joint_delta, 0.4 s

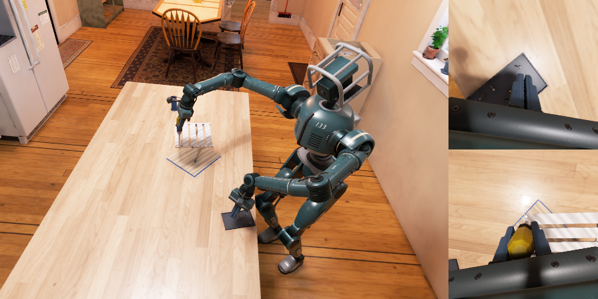R joints 106 47 -106 65 -86 76 -153, 620 -389 267, 29 -6 -96, -18 -98 0, 28. L joints 90 20 -118 89 -114 60 -74, 538 88 60, 37 5 -93, 40 -91 11, 2. Torso joints 384. Base. Camera 1070 781 1180, -41 -65 -64, -88 47 9

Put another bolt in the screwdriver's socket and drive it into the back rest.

R494499500497503496498487 L491480583461604518594498 B500500500
